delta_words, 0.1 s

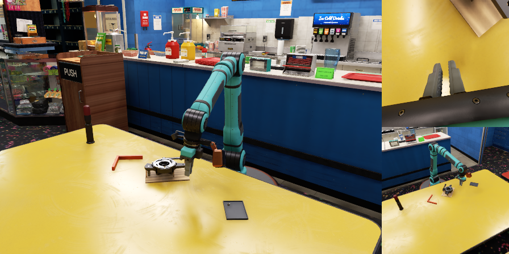R -10 575 1107, -11 99 5, 37 0 93, 12. Base. Camera 1424, 0 33 95, 100 0 0

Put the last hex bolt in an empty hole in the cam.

R right 44 down 12 near 33 tipnear 2 ccw 24 tipright 12 B500500500
